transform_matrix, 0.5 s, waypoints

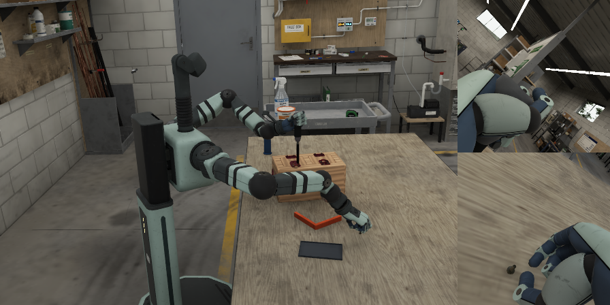R 497 -554 22, 22 19 -96, 64 -77 -1, 2, tips 15 29 90, 15 51 92, 5 36 62, -8 34 55. L 484 -210 370, -12 -94 31, -97 5 -23, 0, tips 33 -54 86, 16 -30 64, 5 -28 61, -8 -26 55. Base. Camera -539 -1699 892, 39 85 -34, 90 -43 -5
right matrix: 0.739 0.637 0.220 0.497 0.608 -0.771 0.190 -0.554 0.290 -0.006 -0.957 0.022; gripper: 0.002; thumb: 0.015 0.029 0.090; index: 0.015 0.051 0.092; middle: 0.005 0.036 0.062; ring: -0.008 0.034 0.055
left matrix: -0.200 -0.973 -0.119 0.484 0.324 0.049 -0.945 -0.210 0.925 -0.227 0.305 0.370; gripper: 0.000; thumb: 0.033 -0.054 0.086; index: 0.016 -0.030 0.064; middle: 0.005 -0.028 0.061; ring: -0.008 -0.026 0.055
base: 0.000 0.000 0.000

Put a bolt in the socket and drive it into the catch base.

right matrix: 0.738 0.637 0.220 0.497 0.609 -0.771 0.189 -0.553 0.290 -0.006 -0.957 0.022; thumb: 0.015 0.028 0.090; index: 0.015 0.050 0.092
left matrix: -0.202 -0.972 -0.122 0.484 0.316 0.053 -0.947 -0.210 0.927 -0.229 0.297 0.362; thumb: 0.028 -0.063 0.080; index: 0.017 -0.037 0.042; middle: 0.005 -0.038 0.045; ring: -0.007 -0.037 0.041
